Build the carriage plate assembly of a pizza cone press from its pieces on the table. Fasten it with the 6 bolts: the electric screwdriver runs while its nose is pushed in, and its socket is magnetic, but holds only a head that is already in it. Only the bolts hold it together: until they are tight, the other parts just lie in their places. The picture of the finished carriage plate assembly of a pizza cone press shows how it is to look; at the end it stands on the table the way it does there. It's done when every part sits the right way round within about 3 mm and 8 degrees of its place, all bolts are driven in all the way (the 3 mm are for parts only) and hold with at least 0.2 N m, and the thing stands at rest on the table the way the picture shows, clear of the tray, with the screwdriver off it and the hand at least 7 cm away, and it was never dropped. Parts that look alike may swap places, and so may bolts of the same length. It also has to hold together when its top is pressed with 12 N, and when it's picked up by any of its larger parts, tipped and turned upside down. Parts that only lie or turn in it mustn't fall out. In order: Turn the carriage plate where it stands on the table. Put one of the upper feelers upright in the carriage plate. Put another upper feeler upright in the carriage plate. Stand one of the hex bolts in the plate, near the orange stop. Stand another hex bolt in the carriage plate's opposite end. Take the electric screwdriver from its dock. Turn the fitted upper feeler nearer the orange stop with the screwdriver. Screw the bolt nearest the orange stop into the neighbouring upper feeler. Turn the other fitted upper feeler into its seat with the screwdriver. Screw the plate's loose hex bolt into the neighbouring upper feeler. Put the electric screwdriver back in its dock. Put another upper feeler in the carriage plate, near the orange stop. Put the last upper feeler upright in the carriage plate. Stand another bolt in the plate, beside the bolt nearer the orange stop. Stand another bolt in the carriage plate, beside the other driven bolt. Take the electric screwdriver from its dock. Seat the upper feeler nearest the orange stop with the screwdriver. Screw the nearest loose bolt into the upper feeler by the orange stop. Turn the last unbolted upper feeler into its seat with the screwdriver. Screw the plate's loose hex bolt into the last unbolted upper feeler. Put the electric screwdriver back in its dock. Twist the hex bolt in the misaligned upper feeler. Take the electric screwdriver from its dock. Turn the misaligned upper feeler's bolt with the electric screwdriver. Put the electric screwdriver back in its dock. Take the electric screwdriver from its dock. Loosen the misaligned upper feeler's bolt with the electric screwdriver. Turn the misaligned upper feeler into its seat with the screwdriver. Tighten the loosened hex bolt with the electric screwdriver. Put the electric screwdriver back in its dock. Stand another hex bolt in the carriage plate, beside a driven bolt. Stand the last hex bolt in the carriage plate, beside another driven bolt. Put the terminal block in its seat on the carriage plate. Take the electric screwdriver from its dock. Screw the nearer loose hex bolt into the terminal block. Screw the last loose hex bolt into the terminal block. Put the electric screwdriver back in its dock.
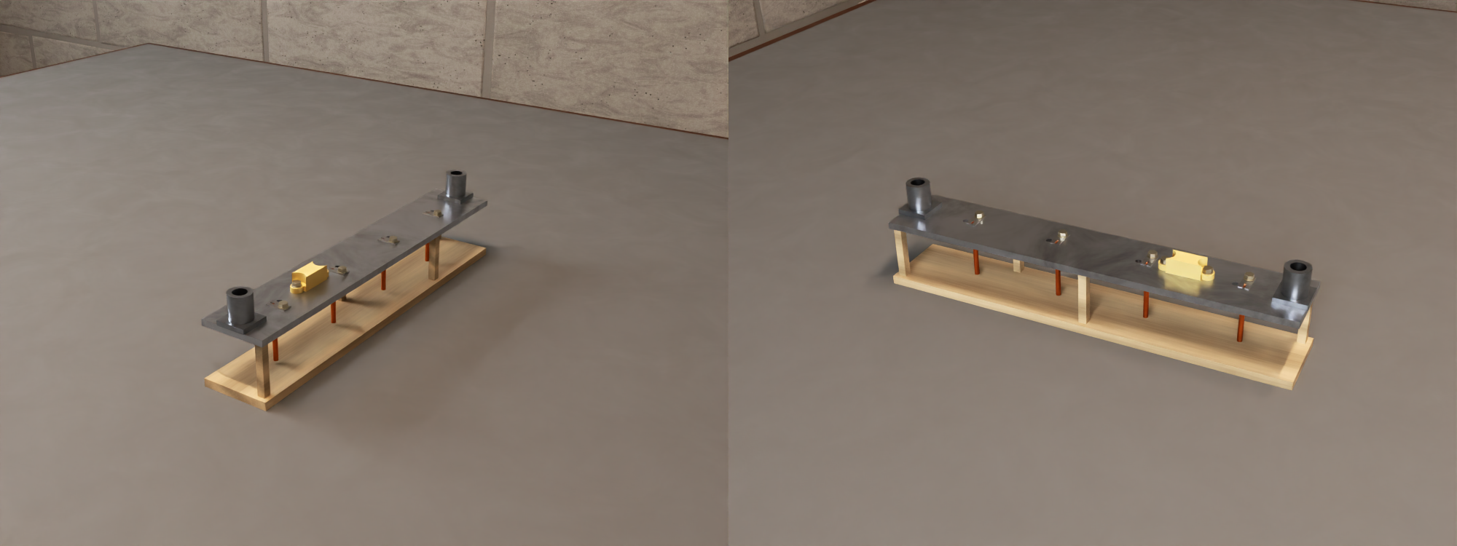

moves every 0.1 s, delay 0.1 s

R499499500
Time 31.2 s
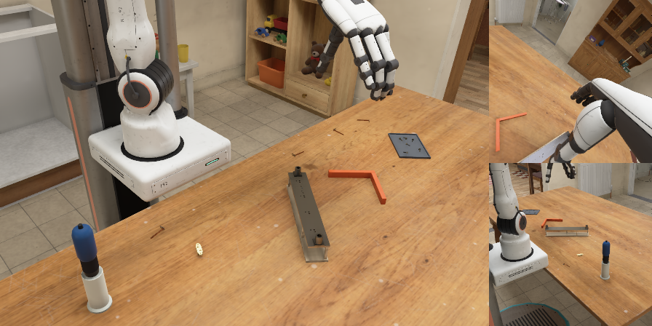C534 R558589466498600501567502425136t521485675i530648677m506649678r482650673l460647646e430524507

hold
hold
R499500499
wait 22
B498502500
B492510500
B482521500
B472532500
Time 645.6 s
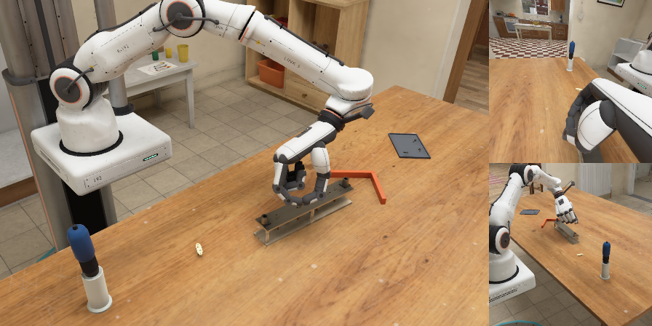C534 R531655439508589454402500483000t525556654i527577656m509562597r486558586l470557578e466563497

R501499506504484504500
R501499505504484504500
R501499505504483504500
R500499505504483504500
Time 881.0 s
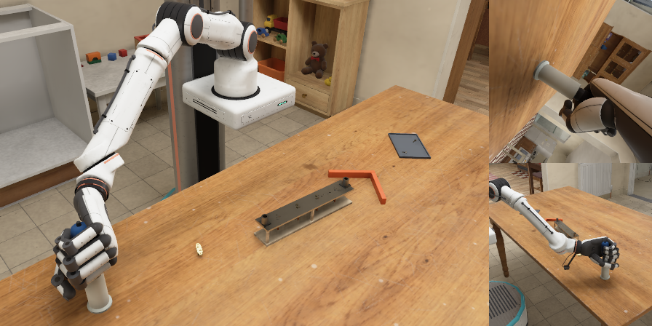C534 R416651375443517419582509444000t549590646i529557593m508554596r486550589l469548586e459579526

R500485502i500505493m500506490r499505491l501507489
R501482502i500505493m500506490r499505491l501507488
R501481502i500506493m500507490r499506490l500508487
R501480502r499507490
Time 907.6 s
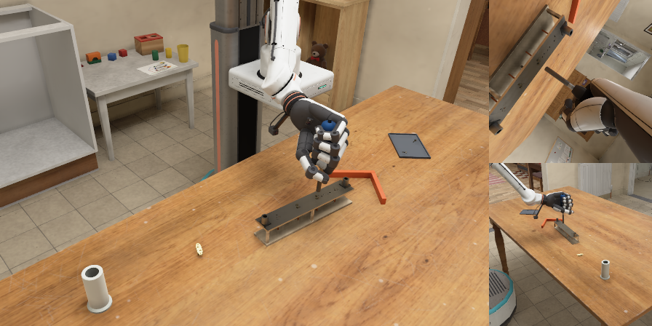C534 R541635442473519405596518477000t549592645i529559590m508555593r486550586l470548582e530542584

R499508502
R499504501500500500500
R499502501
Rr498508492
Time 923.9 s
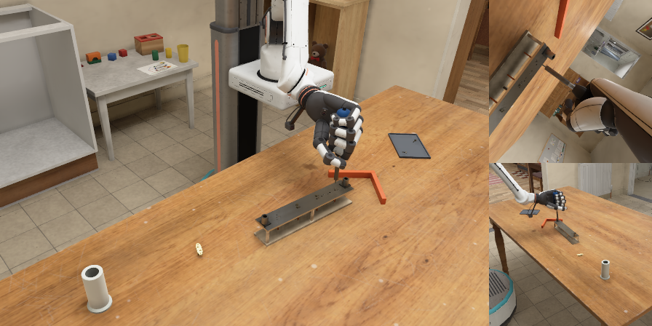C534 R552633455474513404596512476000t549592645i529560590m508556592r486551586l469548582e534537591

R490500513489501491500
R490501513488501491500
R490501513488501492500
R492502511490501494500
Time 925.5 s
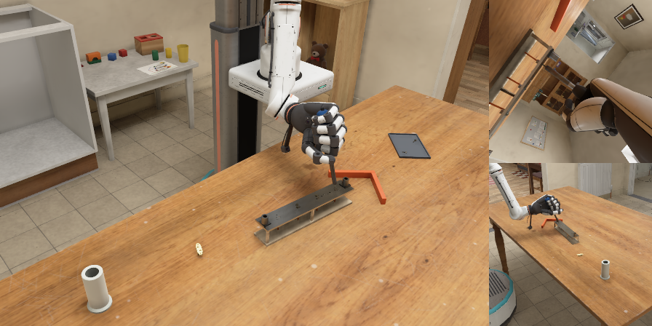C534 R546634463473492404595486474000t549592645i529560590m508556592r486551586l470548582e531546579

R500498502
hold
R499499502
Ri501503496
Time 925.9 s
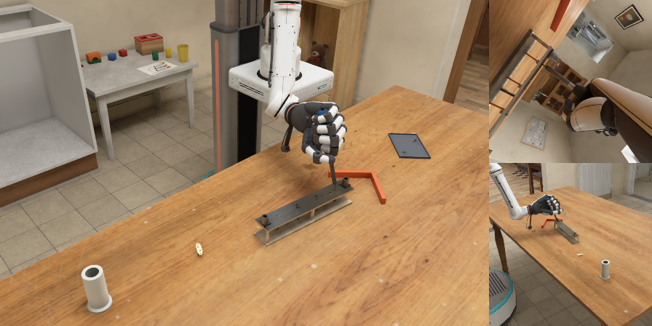C534 R546634463473492404596486474000t549592645i529560590m508556592r486551586l470548582e531546579

hold
R499499502
hold
R499499502
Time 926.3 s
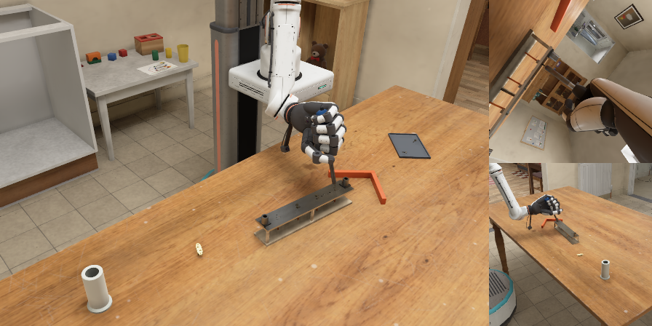C534 R545634463473492404595486474000t549592645i530559590m508556592r486551586l470548582e530546579

R499499502
hold
R500498502i500504496
hold
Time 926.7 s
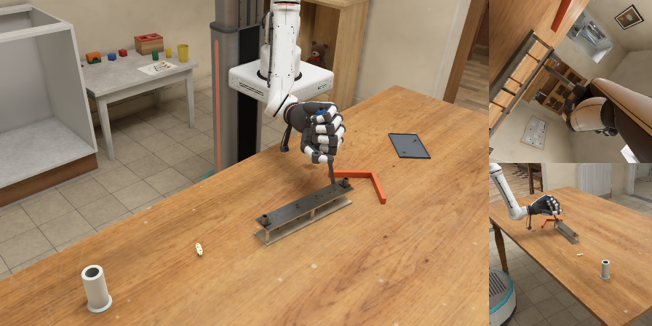C534 R545634464473492404596486474000t549592645i530559590m508556592r486551586l470548582e530546579

hold
R500499501i499503496
hold
hold
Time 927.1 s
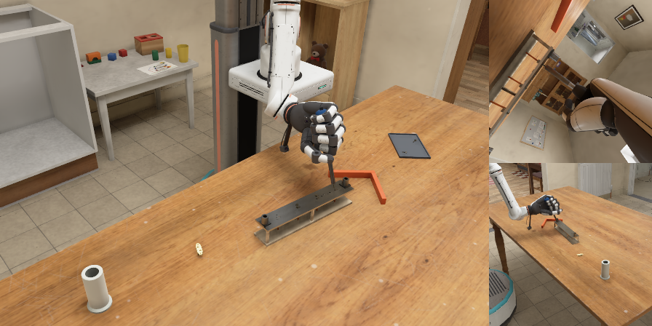C534 R545634464473492404596486474000t549592645i529559590m508556592r486551586l470548582e530546579

Rm500510494
hold
R502499498503500502500
R505499494507500505500
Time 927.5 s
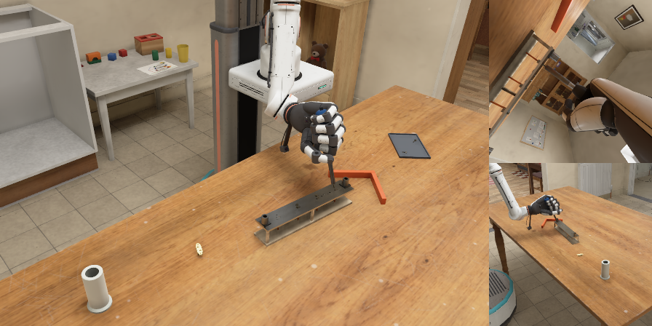C534 R545634464473492404596487474000t549592645i529559590m508556592r486551586l470548582e530546579

R507499492509499506500i500503496
R508498492510499506500
R507499492510500506500
R507500493510500506500
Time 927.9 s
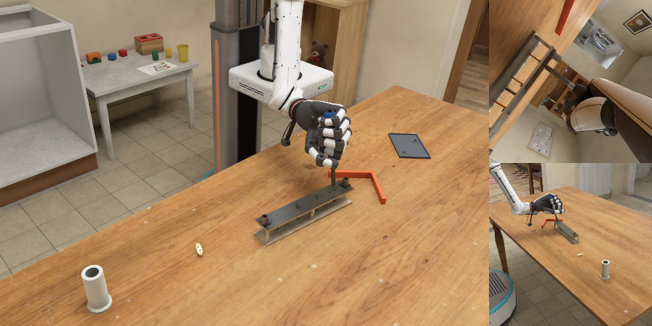C534 R548635460473499404596497473000t549592645i529559590m508556592r486551586l470548582e532543583

R507501493510499505500
R507501493510499505500
R507502493510499505500i501503496
R507502493510500505500
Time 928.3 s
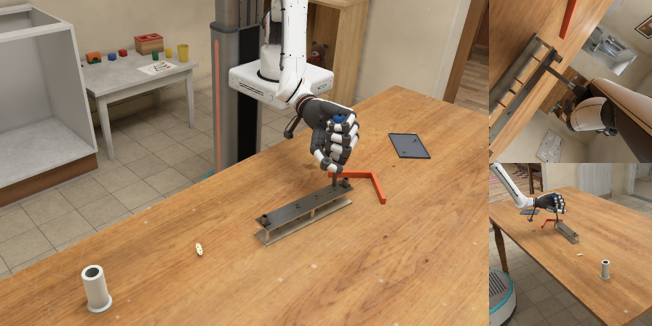C534 R551637455473510404596511474000t549592645i529559590m508556592r486551586l470548582e534540587

R504501496507500503500
R502501500
Rr498509492
hold
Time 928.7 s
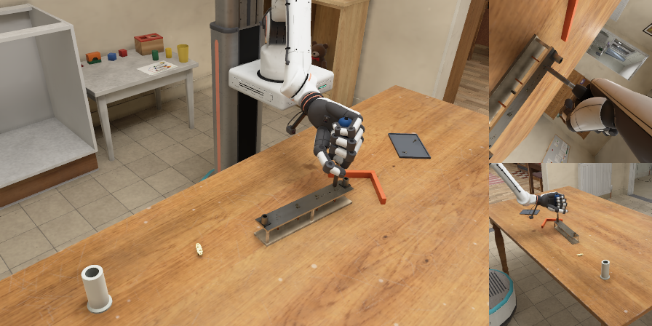C534 R553638453472515405595516474000t549592645i530559590m508556592r486551586l470548582e535539588

Ri500503497m499509493
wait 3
Ri499503497
hold
Rl500507491
hold
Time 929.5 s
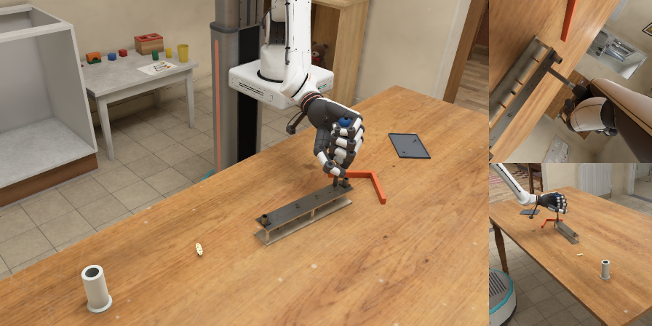C534 R553638453472516405595516475000t549592645i529559590m508556592r486551586l470548582e535539588

hold
Ri500503496
hold
hold
Ri501503496m499510494l499507491
hold
hold
Rl499507490
hold
hold
Rr499509492
Ri500503496m500509493
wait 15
Rl500507489
hold
hold
hold
Ri499503496
Rm500510494l499507490
hold
hold
Ri500503496r499508491
hold
hold
hold
Ri501503496r499509492
hold
hold
Rm499510493
hold
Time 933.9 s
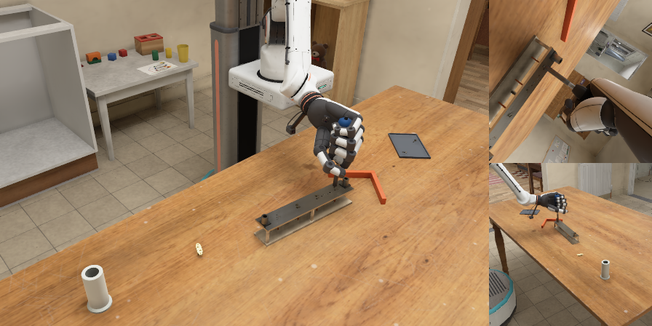C534 R553638453472516405595516475000t549592645i530559590m508556592r487551585l470548582e535539588

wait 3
R500501500501499501500
R501502499501498501500
R501502499
R500501500i500503497m499510494r498509493
hold
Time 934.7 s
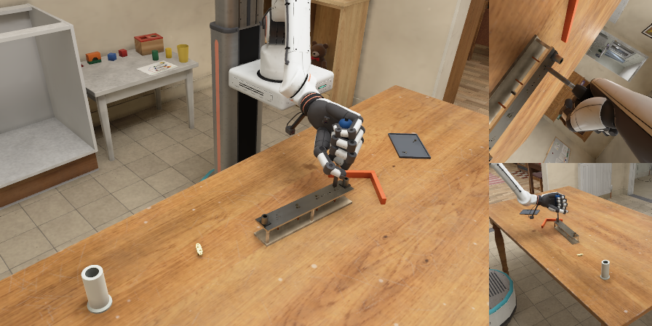C534 R553639452473517405596517476000t549592645i530559590m508556592r487551585l470548582e535539587

R499501501l499507491
R499502501
hold
hold
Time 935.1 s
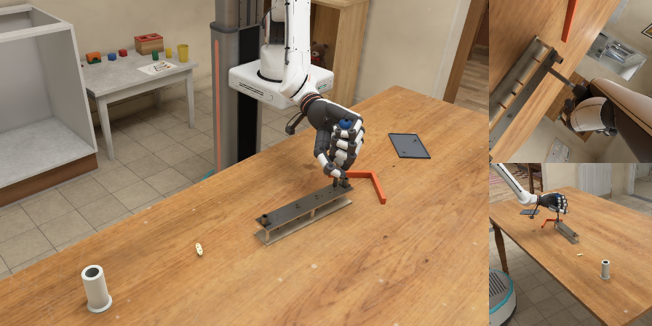C534 R553639452474518405596517476000t549592645i529559590m507556592r486551586l469549582e535539587

hold
R500502501i499503496
Rr499509492
Rm500510493
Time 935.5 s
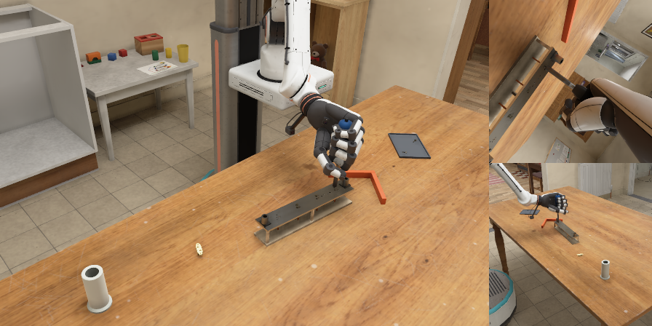C534 R553640452474518405596517477000t549592645i529559590m507556592r486551586l469549582e535540587

hold
hold
R499502501i500503497l499507490
hold
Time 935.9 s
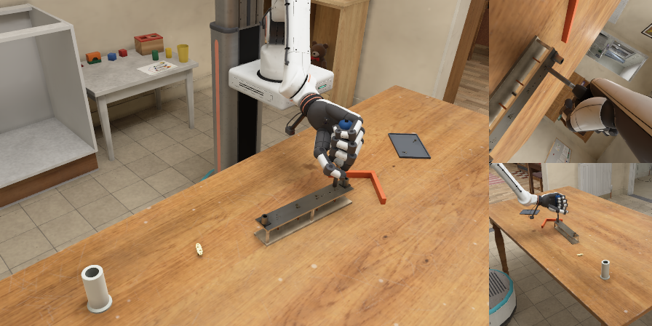C534 R553640452474518405596517477000t549592645i529560590m508556592r486551586l469549582e535540587

Ri501503497
hold
R500502501
hold
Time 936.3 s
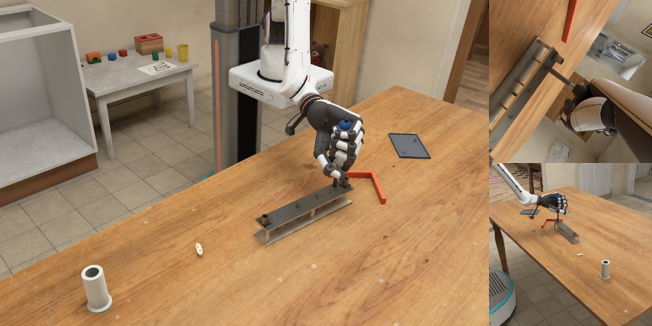C534 R553640452474518405596517477000t549592645i529560590m508556592r486551586l469549582e535540587

hold
hold
hold
R499502502i500503496
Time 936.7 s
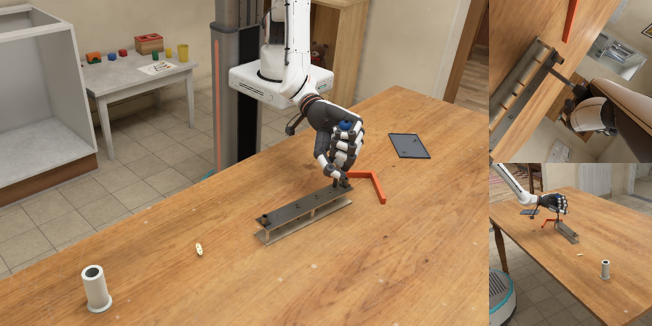C534 R553640452474518405596517477000t549592645i529560590m508556592r486551586l469549582e535540587

hold
Rr499508491
R500502501
hold
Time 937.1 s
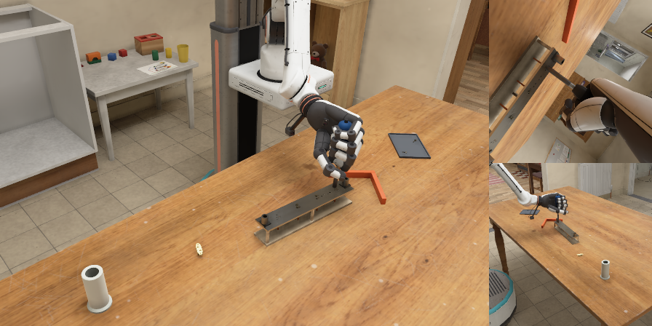C534 R553640452474518405596517477000t549592645i529560590m508556592r486551586l469548582e535540587

hold
R500502502
hold
Rr499509492l500507490
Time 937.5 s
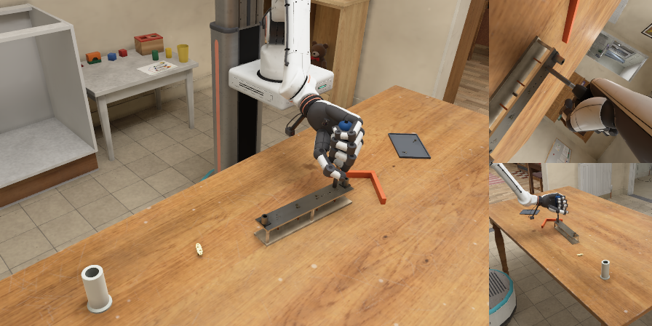C534 R553640452474518405596517477000t549592645i529559590m508556592r486551585l469548582e535540587

R499502501
hold
Ri500503497
R500502502
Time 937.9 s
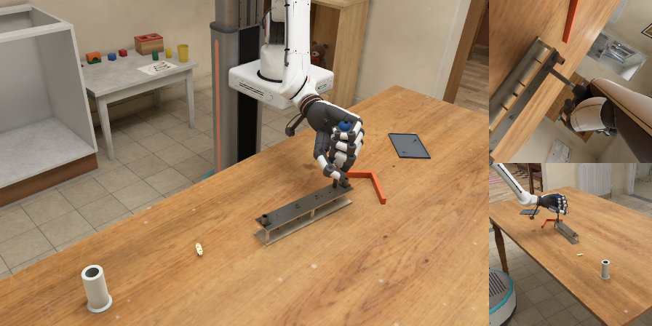C534 R553640452474518405596517477000t549592645i529559590m508556592r487551585l470548582e535540587

hold
hold
Rr498509493l499507490
R500502501
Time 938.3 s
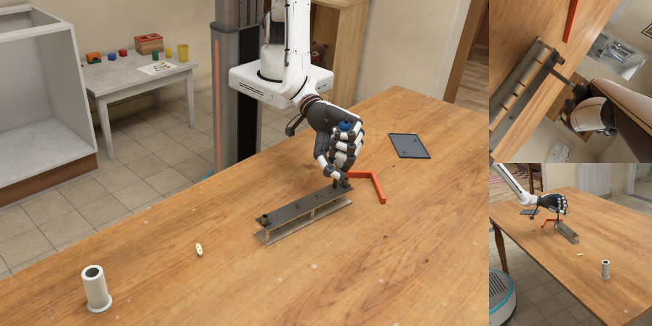C534 R553641452474518405596517477000t549592645i529560590m508556592r487551585l470548582e535540587

hold
R499503501
hold
R500502501499500501500
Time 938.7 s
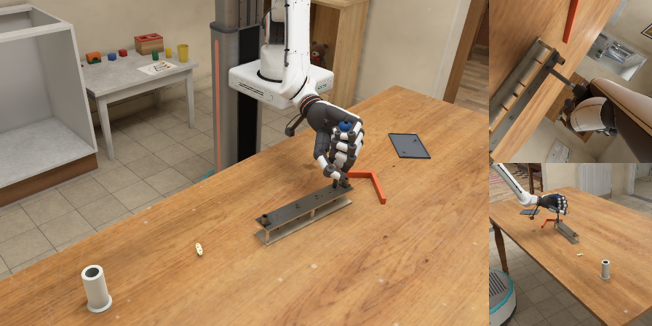C534 R553641452474518405596517477000t549592645i529560590m508556592r486551586l469548582e535540586

Rr499509492
hold
R499502502
hold
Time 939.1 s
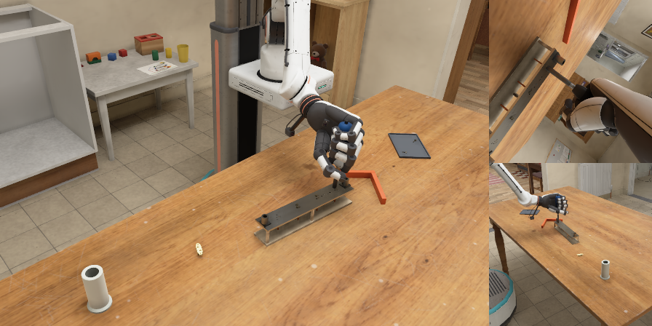C534 R553641452474518405596517477000t549592645i529560590m508556592r486551586l469548582e535540586

hold
hold
hold
hold
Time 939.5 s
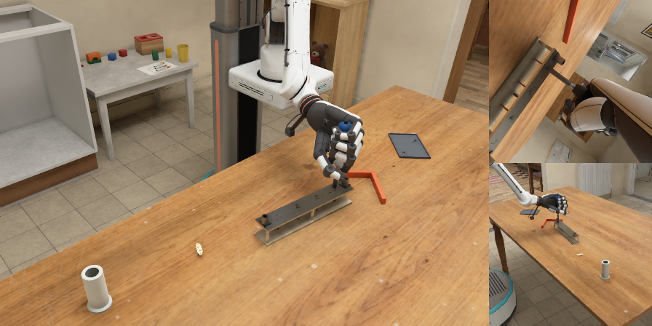C534 R553641452474518405596517477000t549592645i529560590m508556592r486551586l469548582e535540586

hold
Ri500502496
hold
hold
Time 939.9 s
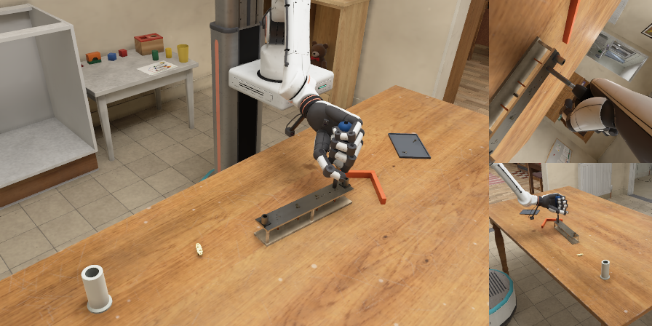C534 R553641452474518405596517477000t549592645i529560590m508556592r486551586l469548582e535540586

hold
R500501502
R500500502m500510494
R500500503
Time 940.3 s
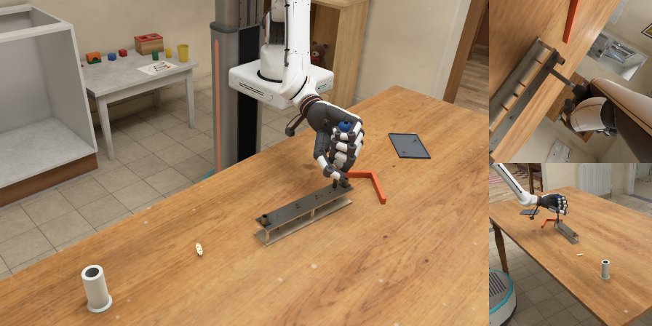C534 R553641452474518405596517477000t549592645i529559590m508556592r486551586l469548582e535540587

R500499503
R501497503m499510494
R501496503
R501495503
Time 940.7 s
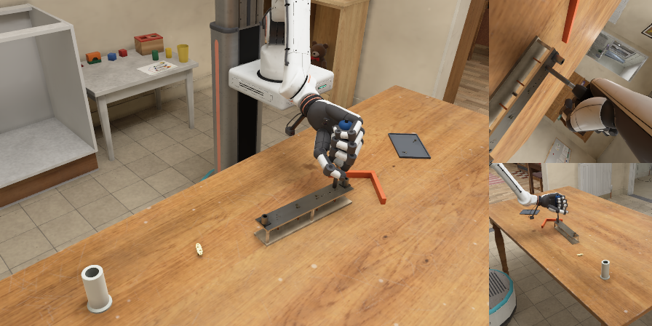C534 R553640452474517405596517477000t549592645i529559590m508556592r486551586l470548582e535540587

R501493503
R500492502
R500492501
hold
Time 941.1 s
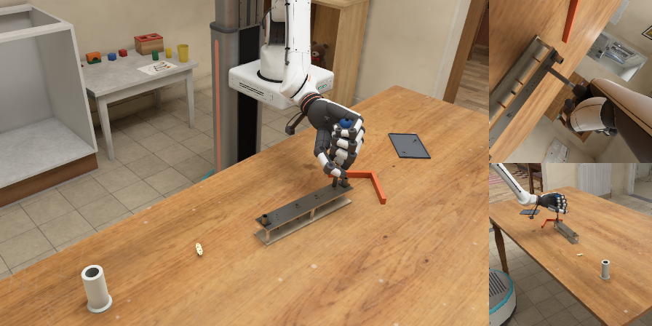C534 R553638453474516405596517477000t549592645i529559590m508556592r486551586l470548582e535539588

hold
hold
hold
hold
Ri501503497
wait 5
Ri500502497
hold
Rr498508491
Ri499503497
hold
hold
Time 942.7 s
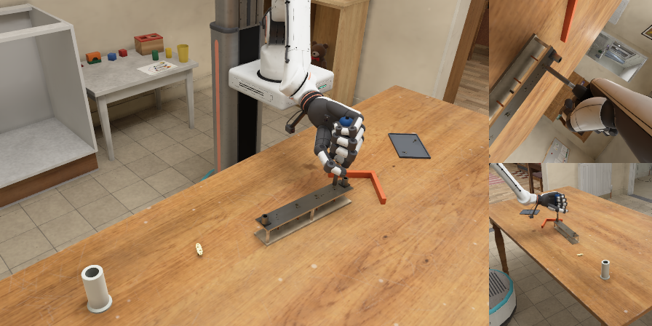C534 R553638453474516405596517477000t549592645i530559590m508556592r486551585l470548582e535539588

Rr499509492
hold
Rm500510493
hold
Rl499507491
Ri501502497
hold
Rm500510494
Rr498509493
hold
hold
Rm499510494
hold
hold
Rr499509492
Ri499502497
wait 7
Ri500502497
hold
hold
Rl499507490
Ri501502497
hold
hold
hold
hold
hold
R499497501
R498495500i500503497
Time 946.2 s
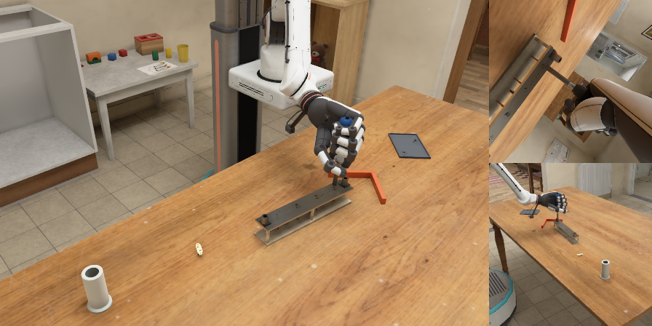C534 R553638453474516405596517477000t549592645i530559590m508556592r486551586l470548582e535539588

R490493496501501499500
R478493489
R467493482501500498500
R461492477i499503497
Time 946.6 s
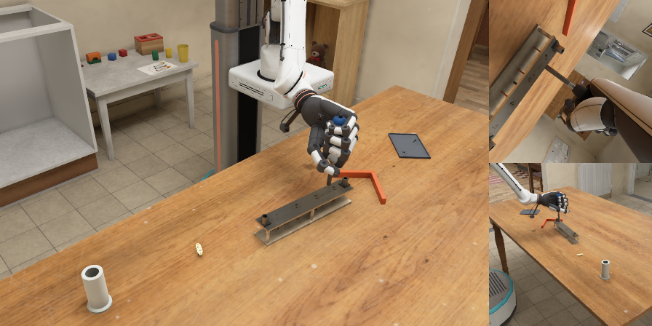C534 R547636449473517405596517476000t549592645i530560590m508556592r486551586l470548582e533539588

R458491476
R458492476
R459492476l500507490
R462492476500499500500
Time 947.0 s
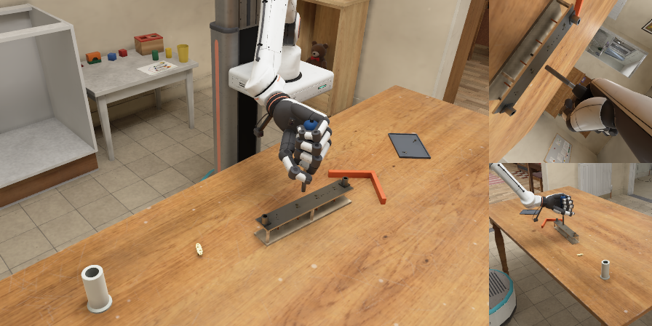C534 R528633438474517405596516476000t549592645i529560590m508556592r486551586l469548582e525543583

R468493480
R476495485i501502497
R485497491500500501500
R494500496
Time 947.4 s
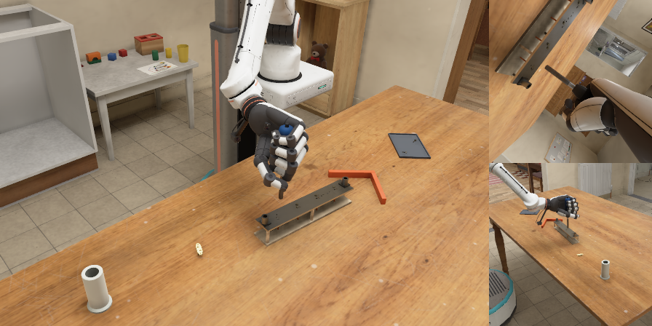C534 R515631429475516405596516477000t549592645i529560590m508556592r486551585l470548581e519549578

R499502500l499507491
hold
hold
hold
hold
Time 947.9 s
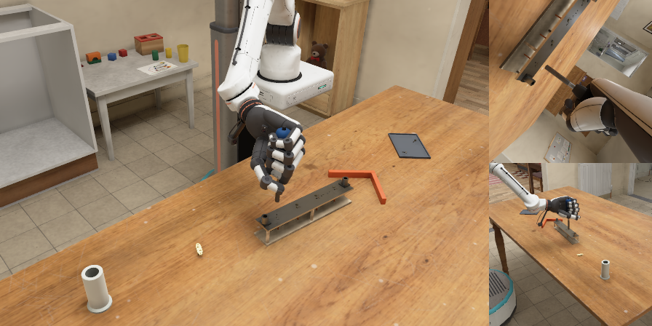C534 R514632428475515405596517477000t549592645i530560590m508556592r486551585l470548582e518550577

hold
hold
hold
hold
hold
Ri499502497
hold
Rm500509493
hold
Ri500502497
Rr498509493
hold
Rm499510494
hold
Ri501502497
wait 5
R500500501r499509492
R500502501i500502497
R501506502
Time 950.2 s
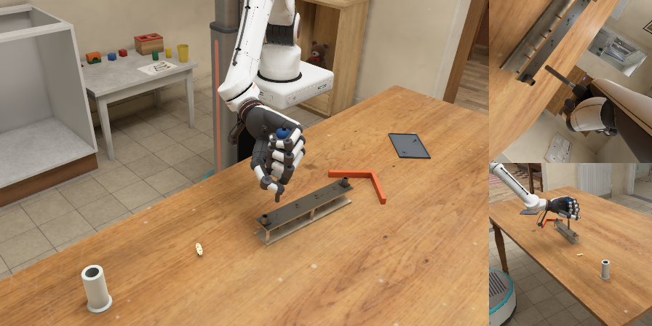C534 R514632428474516405596517477000t549592645i530559590m508556592r486551585l470548582e518551576

R502510502
R502513502
R501512502501499499500
R500508502m500510494
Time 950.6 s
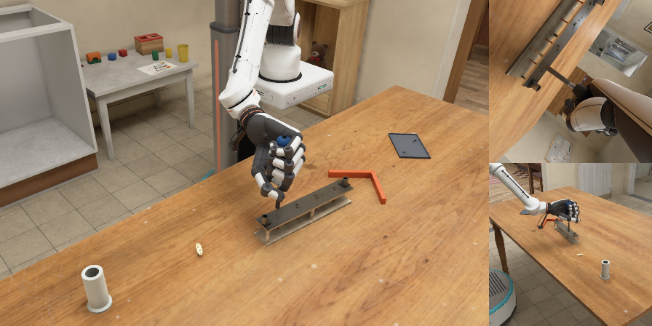C534 R515638428475516405596517477000t549592645i529559590m508556592r486551585l470548582e518553575

R500504501
R501502501i499502497
hold
Rr499509493
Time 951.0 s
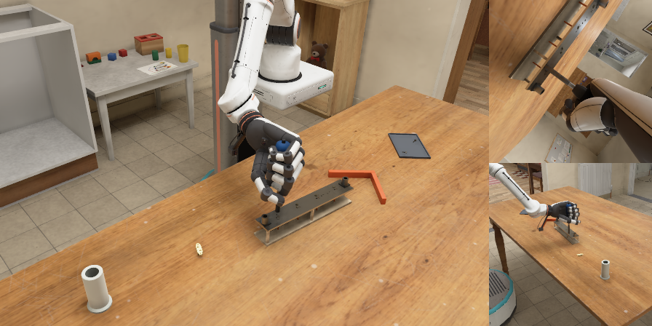C534 R515640428475516404596516478000t549592645i529559590m508556592r486551585l470548582e517554573

R500499501
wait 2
Ri500502497
hold
R500499499
R501499498i501502497
R502498497
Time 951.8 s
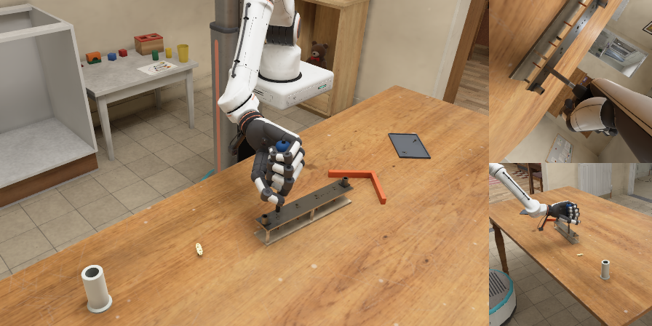C534 R515640428475517405596516478000t549592645i529559590m508556592r486551586l470548582e517554573

R503498498
R505499498
R506499498m499510494
R505498497
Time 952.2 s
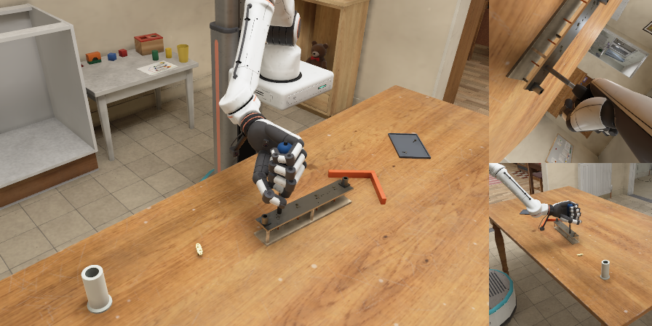C534 R516640426475517404596516478000t549592645i530559590m508556592r486551586l470548582e518555572

R504499497
R502499496
R501499496
R500498496r498509492
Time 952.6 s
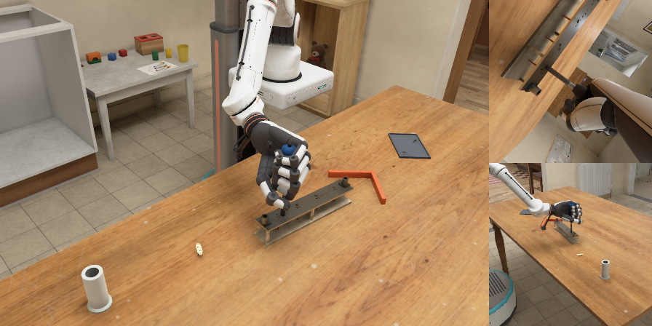C534 R518640424475517405596516478000t549592645i530559590m508556592r486551586l470548582e518556571

R500498496i500503497
R498498496
R496498497l499507492
R495498498
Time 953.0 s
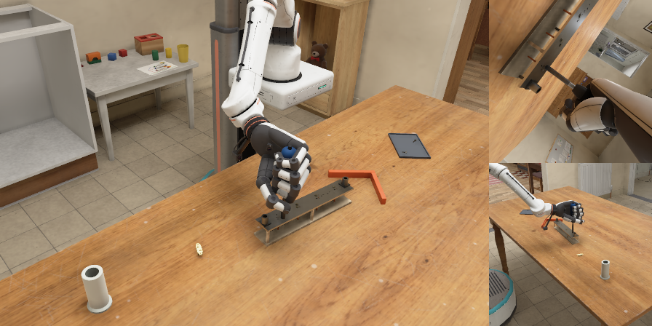C534 R518640422475517405596516478000t549592645i529560590m508556592r486551585l470548582e518558570

R495499499
R495499501i499502497l499507491
R494499502
R494499503
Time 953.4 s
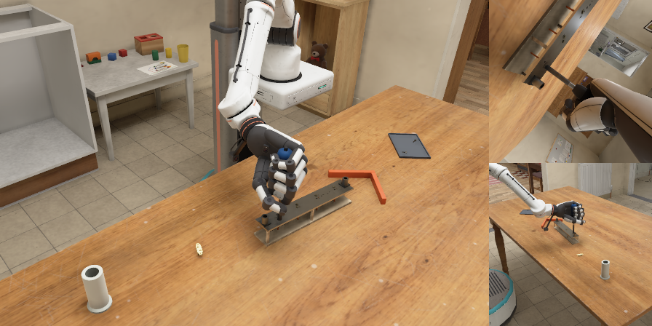C534 R515640421475517405596516478000t549592645i529560590m508556592r486551586l469549582e517559569

R495498504
R496498505i500502497
R496498505
R498498505
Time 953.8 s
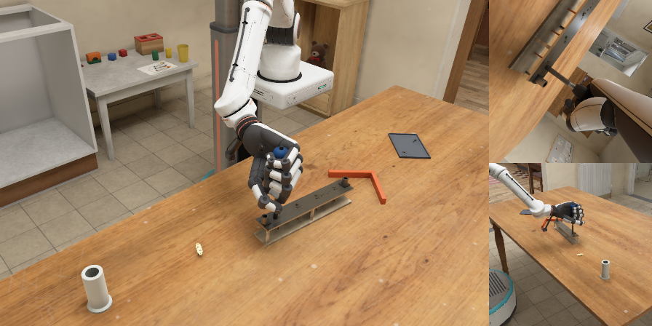C534 R513640422475517405596516478000t549592645i529560590m507556592r486551586l469549582e516558570

R499498505i501502497r499509492
R500499504
R500499503
hold
